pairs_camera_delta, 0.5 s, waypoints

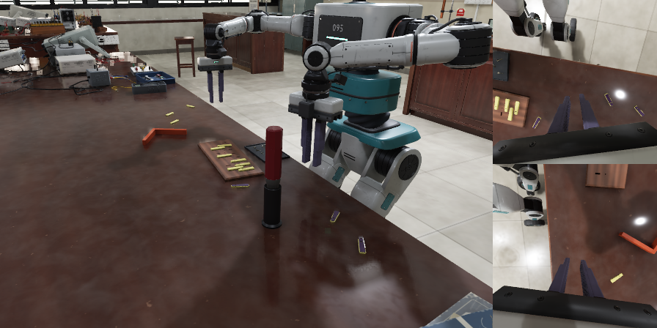R -122 -262 1542, 0 91 40, -96 12 -26, 27. L 168 -12 982, 1 91 41, 70 29 -66, 23. Base. Camera 489, 0 -91 -40

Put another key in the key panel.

R: position x=-147 y=+32 z=+27 rotation rx=+0.3 ry=+30.9 rz=+14.2 | L: position x=-155 y=+26 z=+39 rotation rx=-0.5 ry=+28.1 rz=+13.5 grip=+3 | base forward=+0 left=+0 turn_left=+0.0
